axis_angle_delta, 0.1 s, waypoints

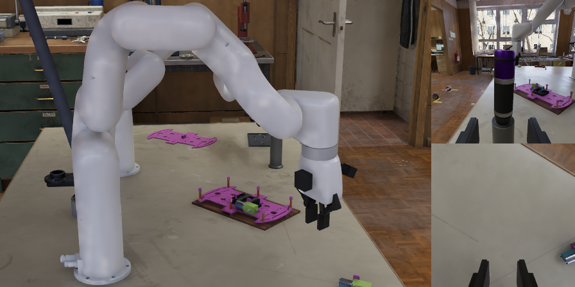R 540 -337 121, 4 9 -100, 50 -86 -6, 30. L 554 404 145, 11 -99 0, -99 -11 -1, 52. Camera 208 -1636 709, 8 95 -30, 100 -8 0

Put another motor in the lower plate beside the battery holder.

right position: 4.7 -11.2 0.3; rotation: 0.09 0.08 -0.99 44.2
left position: 0.0 0.0 0.0; rotation: -0.29 0.76 -0.58 0.8
